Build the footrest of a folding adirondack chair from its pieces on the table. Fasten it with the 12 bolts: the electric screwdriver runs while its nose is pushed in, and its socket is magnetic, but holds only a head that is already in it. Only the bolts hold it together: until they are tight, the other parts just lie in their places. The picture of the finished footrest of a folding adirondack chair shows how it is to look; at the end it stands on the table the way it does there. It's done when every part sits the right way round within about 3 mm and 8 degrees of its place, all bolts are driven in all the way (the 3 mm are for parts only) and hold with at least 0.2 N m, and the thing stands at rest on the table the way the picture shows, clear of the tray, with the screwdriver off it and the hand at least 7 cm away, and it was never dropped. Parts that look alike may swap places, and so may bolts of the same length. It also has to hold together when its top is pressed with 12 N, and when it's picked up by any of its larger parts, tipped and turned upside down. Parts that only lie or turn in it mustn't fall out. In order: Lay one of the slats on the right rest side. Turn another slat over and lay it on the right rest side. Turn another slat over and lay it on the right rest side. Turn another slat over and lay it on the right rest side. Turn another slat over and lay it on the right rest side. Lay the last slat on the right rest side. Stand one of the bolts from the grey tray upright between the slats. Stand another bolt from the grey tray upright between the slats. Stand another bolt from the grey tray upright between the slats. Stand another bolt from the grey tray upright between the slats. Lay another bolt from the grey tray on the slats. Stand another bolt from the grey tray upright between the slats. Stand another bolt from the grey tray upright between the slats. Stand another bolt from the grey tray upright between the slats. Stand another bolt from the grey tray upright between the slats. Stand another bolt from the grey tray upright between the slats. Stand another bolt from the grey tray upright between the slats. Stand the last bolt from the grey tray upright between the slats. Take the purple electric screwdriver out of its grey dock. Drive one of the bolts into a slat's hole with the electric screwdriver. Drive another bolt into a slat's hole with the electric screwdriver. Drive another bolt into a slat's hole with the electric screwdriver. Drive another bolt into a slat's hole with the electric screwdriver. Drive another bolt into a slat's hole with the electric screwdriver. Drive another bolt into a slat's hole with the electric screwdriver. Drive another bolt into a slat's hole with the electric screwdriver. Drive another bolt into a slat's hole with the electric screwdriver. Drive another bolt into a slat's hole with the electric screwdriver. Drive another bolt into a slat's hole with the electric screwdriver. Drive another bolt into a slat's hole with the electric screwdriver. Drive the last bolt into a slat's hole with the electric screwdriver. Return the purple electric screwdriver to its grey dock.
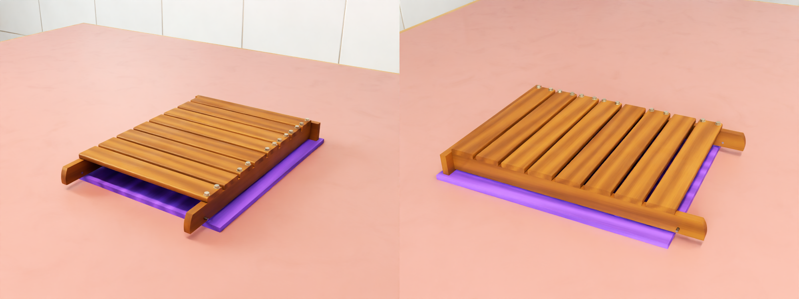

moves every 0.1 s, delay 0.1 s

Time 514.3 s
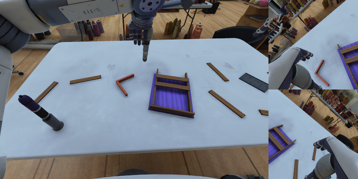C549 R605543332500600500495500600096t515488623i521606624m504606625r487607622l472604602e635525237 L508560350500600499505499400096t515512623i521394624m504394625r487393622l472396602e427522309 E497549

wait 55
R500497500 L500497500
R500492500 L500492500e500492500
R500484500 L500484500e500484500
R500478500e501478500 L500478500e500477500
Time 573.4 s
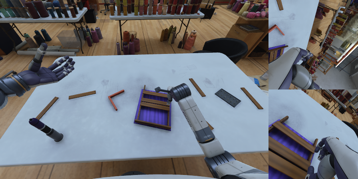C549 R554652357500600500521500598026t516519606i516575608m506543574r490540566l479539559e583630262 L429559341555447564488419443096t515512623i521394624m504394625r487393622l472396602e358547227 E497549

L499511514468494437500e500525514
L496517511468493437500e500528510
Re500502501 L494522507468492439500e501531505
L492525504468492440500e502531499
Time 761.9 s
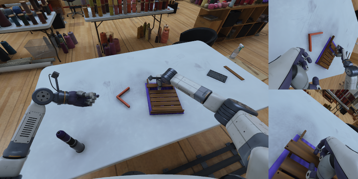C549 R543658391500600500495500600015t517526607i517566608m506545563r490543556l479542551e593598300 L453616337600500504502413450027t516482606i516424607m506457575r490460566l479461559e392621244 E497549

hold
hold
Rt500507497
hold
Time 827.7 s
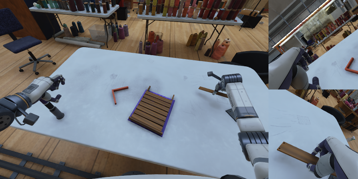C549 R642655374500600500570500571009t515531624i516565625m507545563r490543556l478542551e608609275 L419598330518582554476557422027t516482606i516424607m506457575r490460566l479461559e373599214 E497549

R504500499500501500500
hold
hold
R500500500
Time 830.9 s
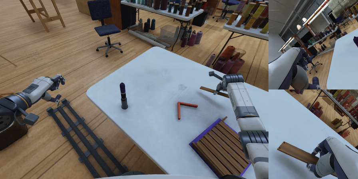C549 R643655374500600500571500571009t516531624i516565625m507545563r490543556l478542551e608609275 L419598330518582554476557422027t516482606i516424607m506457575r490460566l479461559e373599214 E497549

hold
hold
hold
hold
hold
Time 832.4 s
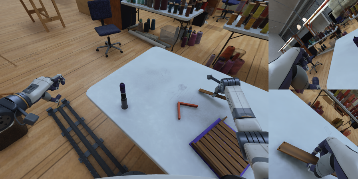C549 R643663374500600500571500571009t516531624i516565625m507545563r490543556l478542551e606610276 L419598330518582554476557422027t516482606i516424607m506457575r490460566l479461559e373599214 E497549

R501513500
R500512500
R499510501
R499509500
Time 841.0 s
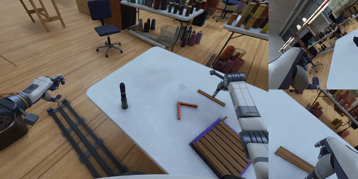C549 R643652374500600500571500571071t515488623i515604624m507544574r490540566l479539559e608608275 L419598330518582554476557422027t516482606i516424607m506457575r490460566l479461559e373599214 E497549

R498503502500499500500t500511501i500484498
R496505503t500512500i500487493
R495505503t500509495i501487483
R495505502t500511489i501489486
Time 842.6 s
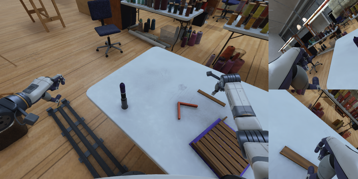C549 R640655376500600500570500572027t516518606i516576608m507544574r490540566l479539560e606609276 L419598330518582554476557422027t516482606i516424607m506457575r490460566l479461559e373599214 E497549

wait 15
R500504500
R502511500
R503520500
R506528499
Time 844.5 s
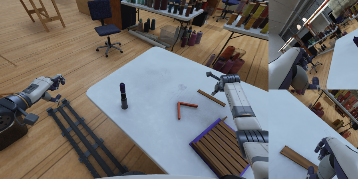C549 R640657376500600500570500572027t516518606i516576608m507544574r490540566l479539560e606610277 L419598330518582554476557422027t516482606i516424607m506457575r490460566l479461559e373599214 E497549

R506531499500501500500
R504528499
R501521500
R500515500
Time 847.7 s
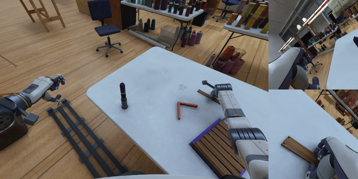C549 R642674376500600500570500571016t517525606i517568607m507544574r490540565l479539559e602611280 L419598330518582555476557422027t516482606i516424607m506457575r490460566l479461559e373599214 E497549

Rt501507498r500500497l501500497
Rt501509498i501491498m500500497r500500497l501501498
Rm500500497r500500497l501501498
Rt501509497m500500497l500500498
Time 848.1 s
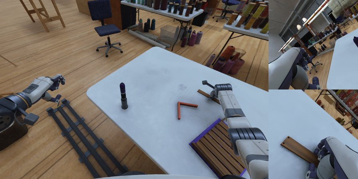C549 R642674376500600500570500571015t517526606i517567607m506544570r490540561l479540556e602611280 L419598330518582555476557422027t516482606i516424607m506457575r490460566l479461559e373599214 E497549

Ri502491497m500500497r500500497l500500498
Rm500500497l500500498
Rm500500497r500501498l500501498
Rm500500497r500501498
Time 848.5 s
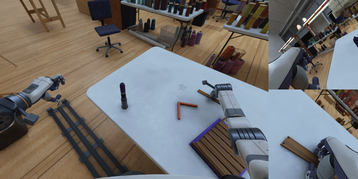C549 R642674376500600500570500571014t517526606i518567607m506544566r490540558l479540553e602611280 L419598330518582555476557422027t516482606i516424607m506457575r490460566l479461559e373599214 E497549

Rm500501498l500501499
Rr499501499l500501499
Rm500501499e490507502
Rr500502499
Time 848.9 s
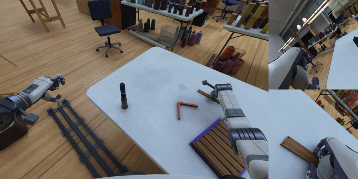C549 R643674376500600500570500571015t517526606i518567607m506545563r490541557l479541552e602611280 L419598330518582555476557422027t516482606i516424607m506457575r490460566l479461559e373599214 E497549

hold
hold
R499500500
R499493500
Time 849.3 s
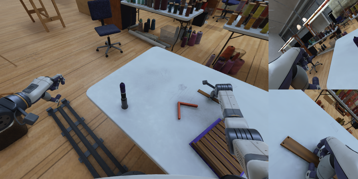C549 R643674376500600500570500571015t517526606i518567607m506545563r490543556l479542551e599613280 L419597330518582555476557422027t516482606i516424607m506457575r490460566l479461559e373599214 E497549

R499484500
R500473499i501490496
R501467496
R501470490500501500500
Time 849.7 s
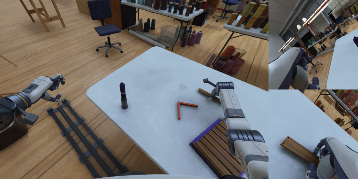C549 R642669375500600500570500571015t517526606i518567608m506545563r490543556l479542551e601613278 L419597330518582554476557422027t516482606i516424607m506457575r490460566l479461559e373599214 E497549

R501478481500502500500
R502488467500503501500
R503495455500504501500
R504499447500505501500
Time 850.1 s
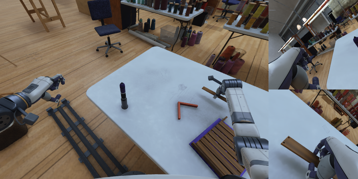C550 R643659365500600500573500569015t518526606i517567608m506545563r490543556l479542551e606616265 L419597330518582554476557422027t516482606i516424607m506457575r490460566l479461559e373599213 E497549

R504500445500506500500
R504500445500506500500
R504500445499505500500
R505500445499505501500
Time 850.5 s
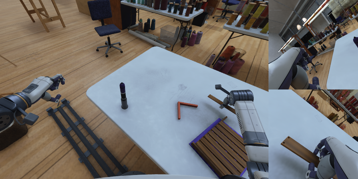C549 R644659347500600501577499564015t518526606i517567608m506545563r490543556l479542551e608619249 L419597330518582555476557422027t516482606i516424607m506457575r490460566l479461559e373599214 E497549

R505500445499505501500
R505501448500505500500i502490495
R504501454500505500500
R502501464e495497468
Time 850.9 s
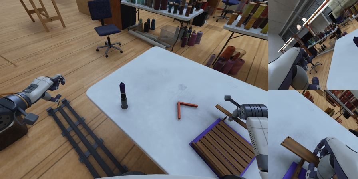C549 R646659326500600501581500559015t518526606i518567608m506545563r490543556l479542551e608620230 L419597330518582555476557422027t516482606i516424607m506457575r490460566l479461559e373599214 E497549

R501501473499503500500
R500500482
R500501488
R500500493
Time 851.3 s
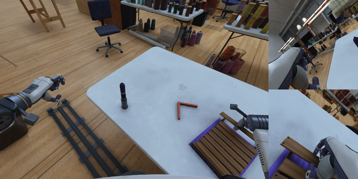C549 R647659314500600500584500555015t518526606i518567608m506545563r490543556l479542551e606620219 L419598330518582555476557422027t516482606i516424607m506457575r490460566l479461559e373599214 E497549

R500500496500501500500
R500500498
hold
hold
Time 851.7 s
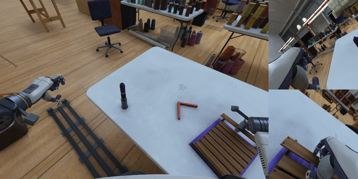C549 R646659312500600500584500554015t518526606i518567608m506545563r490543556l479542551e605620218 L419598330518582554476557422027t516482606i516424607m506457575r490460566l479461559e373599214 E497549

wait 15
R501501498
R504504492501499501500t499508497
R506507488502499502500
R506508488503499502500
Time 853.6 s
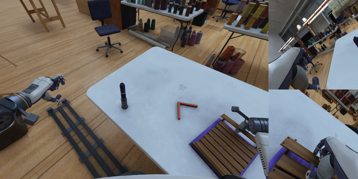C549 R647660310499600501584500555015t517526606i518567608m506545563r490543556l479542551e604620215 L419598330518582554476557422027t516482606i516424607m506457575r490460566l479461559e373599213 E497549

R505509491502499501500t500508497
R502509495
R501509498
R500507500
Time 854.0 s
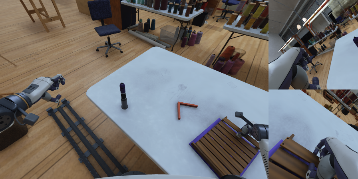C549 R649663307498600503583500556015t517526607i518567608m506545563r490543556l479542551e603620213 L419598330518582555476557422027t516482606i516424607m506457575r490460566l479461559e373599214 E497549

R500504500
hold
hold
R500501500
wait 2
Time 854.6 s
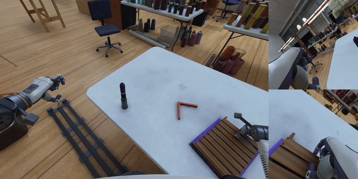C549 R649665307498600503583500556015t517526606i518567608m506545563r490543556l479542551e603620213 L419598330518582554476557422027t516482606i516424607m506457575r490460566l479461559e373599214 E497549

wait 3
Rt500506499i501492496r499500500
R500501499t500504499i500494497
Rt500502499i500495497
Ri501496498m500500501
Rt500501500i501497499
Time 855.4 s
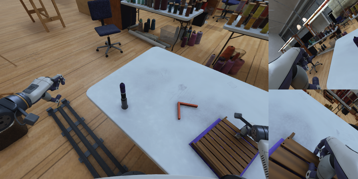C549 R649665307498600503583500556015t517526606i517567608m506545563r490543556l478542551e603620212 L419598330518582554476557422027t516482606i516424607m506457575r490460566l479461559e373599214 E497549

Rt500500501i500499500m500500499
Rt499498500i499501500m500500499
Rt499496500i499504500
Rt499494501i499505500
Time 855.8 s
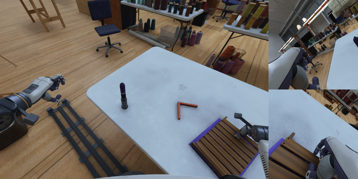C549 R649665307498600503583500556015t517526606i517568608m506545562r490543556l478542551e603620212 L419598330518582554476557422027t516482606i516424607m506457575r490460566l479461559e373599214 E497549

Rt500496501m500500501
Rt500497501
hold
Rt500498501
Rt500497501
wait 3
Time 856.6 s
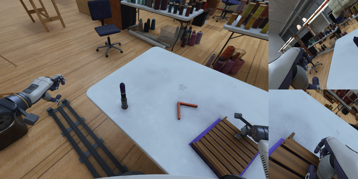C549 R649665307498600503583500556023t516521606i516573608m506545563r489543556l479542551e603620212 L419598330518582554476557422027t516482606i516424607m506457575r490460566l479461559e373599214 E497549

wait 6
R502499501500500499500t499490503i499507502m500499504r500498504l500499503
R505494502501501497500t499489504m500498507r500499505l500499504
R508490504501502495500t498489504i499507503m500498507r500499505l500499505
R508491504501502494500t497489507i500506507m500500506r501499505l500499505
R507494504500501495500t499498505m500501504r501499505l500499504
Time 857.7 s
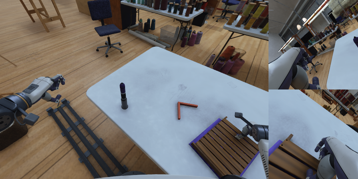C549 R651662308502600504584496554037t515509611i515581611m506543570r489542561l479540556e603620213 L419598330518582554476557422027t516482606i516424607m506457575r490460566l479461559e373599214 E497549

R504500502t501502502
R503503502t501504501m500500502l500499501
R502504501t499502501
R503503502t500501501i499500500
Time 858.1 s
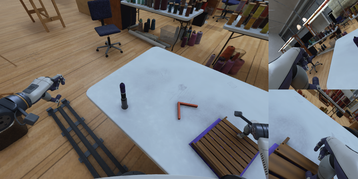C549 R653662308505600504584494554041t515508614i516584617m506544574r490541565l479539559e603620214 L419598330518582554476557422027t516482606i516424607m506457575r490460566l479461559e373599214 E497549

R503504502
R504505502t501501500
R503503502
R502501501
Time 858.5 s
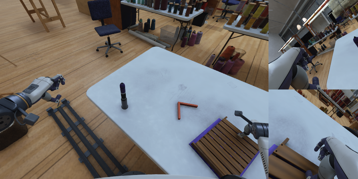C549 R654662309505600503584494554039t514510615i515584617m506544574r490541565l479539559e604620215 L419598330518582554476557422027t516482606i516424607m506457575r490460566l479461559e373599214 E497549

R502501501
hold
Rr500500501
hold
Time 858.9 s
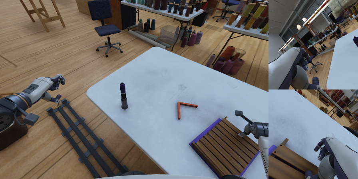C549 R655662309505600503584494554040t515509616i515584617m506544574r490541566l479539559e604620216 L419598330518582555476557422027t516482606i516424607m506457575r490460566l479461559e373599214 E497549

Rt501501500
R500500500
R499498499
R500494498t500501500i500498497
R505489493t500505500i501496500m500500499r500500499e507493493
R512485487499500501500t500508499i501492499m500500497r500500497l500500498
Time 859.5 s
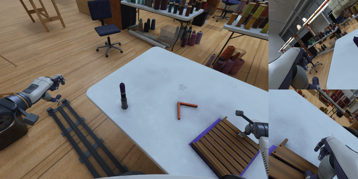C549 R655660308505600504584494554037t516511616i515582615m506544574r490541566l479539559e605619214 L419598330518582554476557422027t516482606i516424607m506457575r490460566l479461559e373599213 E497549

R521483478499500503500t500512498i501489499l501500497
R525483474498500504500t500510498i501490498m500500497r500500497
R523486475498500503500t500507498m500500497r500500497l501501497
R517489482498500502500i500498499m500500497
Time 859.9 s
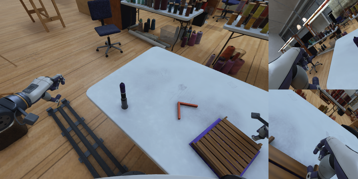C549 R663654299501600501584498554019t515523613i516570614m506544570r490541562l480539556e609613209 L419597330518582555475557422027t516482606i516424607m506457575r490460566l479461559e373599214 E497549

R512492489t500501499i500500499m500500497r500500497l500500498
R508494494t500500499i500500499m500500497r499500497l500500498
R506497496500500501500t500500498i500500498m500500497l500500498
R503499497m500500497r500501497l500501498
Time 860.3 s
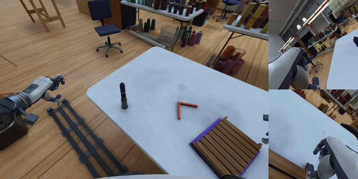C549 R667651296500600501584500554018t516524612i516570612m506544566r490541559l479540553e611611207 L419598330518582554476557422027t516482606i516424607m506457575r490460566l479461559e373599214 E497549

Rt501494495i500506495m500499507r500500507l500500507
Rm500500509l500499507
R500500500m500500506
Rt500498499m500501503r500500502
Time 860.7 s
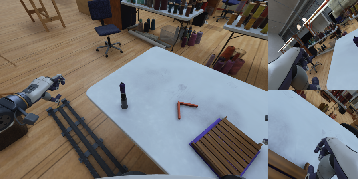C549 R667651295499600501584500554025t516519607i516575608m506543573r490540565l479539559e611611207 L419597330518582554476557422027t516482606i516424607m506457575r490460566l479461559e373599214 E497549

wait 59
Lt500499500i500501500
R495499502500497500500 Lt501495500i501505500
R487497506500493500500 Lt501494500i501506500
R475494513500488500500 Li500501500
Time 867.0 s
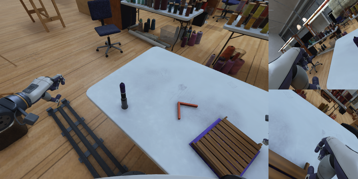C549 R666651296499600501583500556027t516518607i516576607m506544575r490540566l479539559e611611207 L419597330518582554476557422023t517480606i517427607m506457575r490460566l479461559e373599214 E497549

R463492519500482500500 Lt500498499i500502499m500500498r500500499l500500499
R455491523500477500500 Lt500496498i501504498m500500497r500500497l500500497
R450491525500475500500e509490499 Lt500493498i501509497m500500497l501500497
R449491526500475500500 Li501506499m500500497r500500497
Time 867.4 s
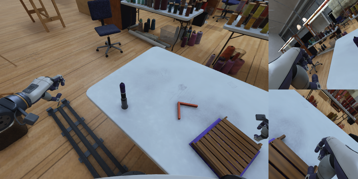C549 R651648303500600500566500575027t516518607i516576607m506544575r490540566l479539559e612609206 L419598330518582554476557422015t517474605i517432606m506457572r490460564l479461557e373599214 E497549

R448491526500474500500 Lt501494499i501506499m500500497r500500497l501499498
R448492526500474501500 Lt501495499i501505499m500500497r500500497l500500498
R448492527500474501500 Lt501495499i501505499m500500497r500500497l500500498
R449493527500475501500 Lt500495499i500505499m500500497r500499497l500500498
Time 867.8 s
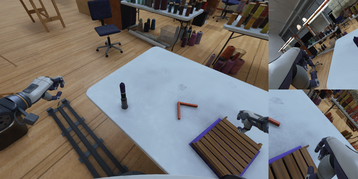C549 R633645312500600500540500592027t516518607i516576607m506544575r490540566l479539559e616606208 L419597330518582554476557422005t518467604i519439605m506457569r490460561l479460555e373599214 E497549

R452494526500477501500 Lt500495499i500505500m500500497l500499498
R459494522500480501500 Lt500496499i500504500m500500497r500499498l500499498
R467494518500483500500 Lt500505503i499495503m500500506r500501505l500501504
R477496513501488500500 Lr500501506l500501505
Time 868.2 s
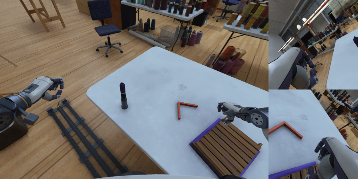C549 R613642323500600499507501600027t516518607i516576607m506544575r490540566l479539559e623602218 L419597330517582554476557422000t518461603i519445604m506457565r490459558l479460552e373599214 E497549

R485497509501492501500 Li499495503
R491498506500495501500 Ll500501502
R495498504 Lm500500502r500500503l500500503
R498499502500499500500 Lm500500502l500500502
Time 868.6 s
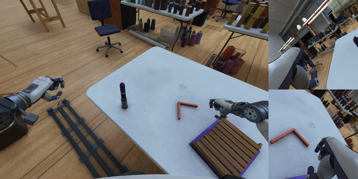C549 R607641326500600500496500600027t516518607i516576607m506544575r490540566l479539559e624601222 L419597330518582554476557422005t518467606i518438608m506457572r490460564l479461558e373599214 E497549

R499500501
Lm500499501
hold
hold
hold
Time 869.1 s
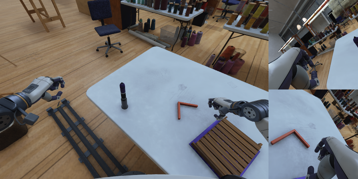C549 R607641327500600500495500600027t516518607i516576607m506544575r490540566l479539559e625601222 L419597330518582554476557422005t518467606i518438608m506456574r490460566l479461560e373599214 E497549

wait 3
B499499497
B497497492
B495495484
B492492477
B490489470
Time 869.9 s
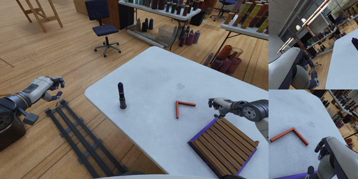C549 R607641327500600500496500600027t516518607i516576607m506544575r490540566l479539559e626601220 L419598330518582554476557422005t518467606i518438608m506456574r490460566l479461560e374599214 E497549

B488486463
B485484456
B483480450
B482476444
